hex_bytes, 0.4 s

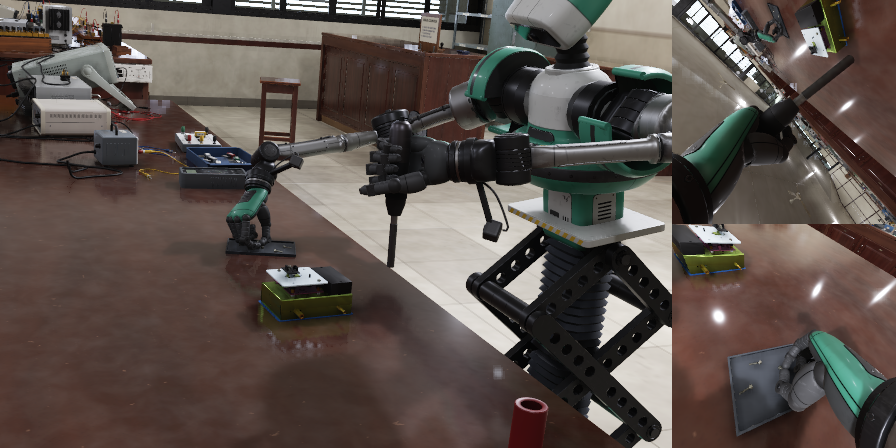R -122 543 1752, 29 94 -16, -58 4 -82, 0, tips 18 40 105, 19 54 106, 6 44 66, -10 42 59, -21 41 54. L 52 254 1210, -96 10 -28, 26 -18 -95, 0, tips 35 -64 103, 20 -39 65, 5 -39 66, -10 -34 62, -22 -33 59. Base. Camera 540, 2 26 97, 100 -8 0

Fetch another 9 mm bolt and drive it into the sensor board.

8067FD7EF800800800FFF800800800800800800800800800800800800800800800800800800800800800FFF800800800800800800800800800800800800800800800800800800
